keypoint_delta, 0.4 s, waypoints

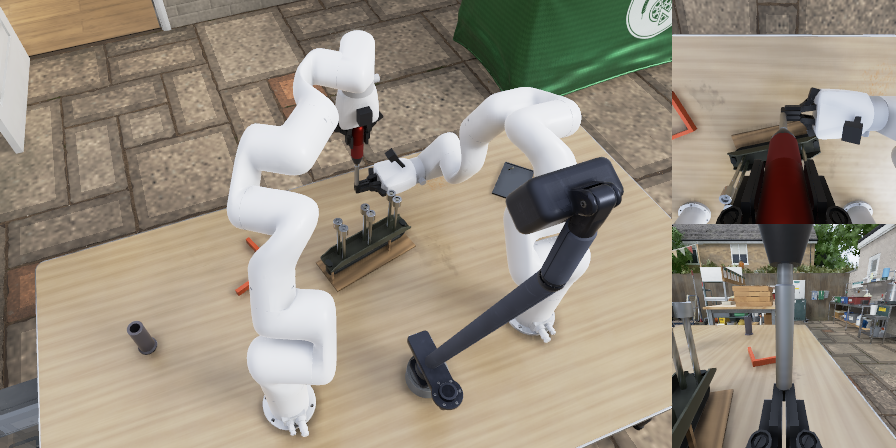R 52 1128 995, -94 0 -34, -34 0 94, 3. L 33 929 988, 1 100 -1, 94 -1 35, 34. Camera 1256, -2 80 61, 100 2 0

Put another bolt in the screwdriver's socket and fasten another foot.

R499498500499500504502499496 L500496500468501488532500512
